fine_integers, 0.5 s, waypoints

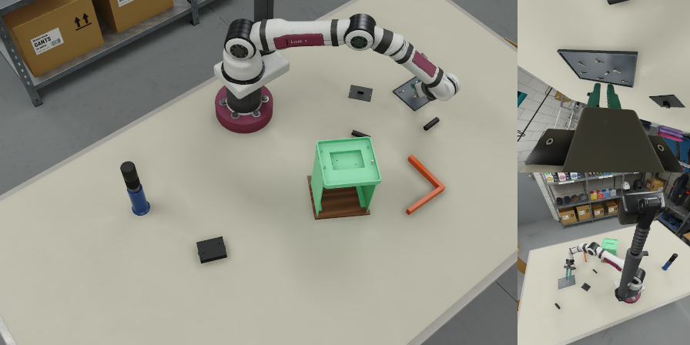R 261 451 806, -56 39 -73, -31 -92 -25, 12. Camera 899 -643 2135, -43 33 -84, 61 79 0
26085,45075,80629,-26166,3046,9149,1207

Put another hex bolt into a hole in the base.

26353,45139,78762,-24188,9536,11223,1207
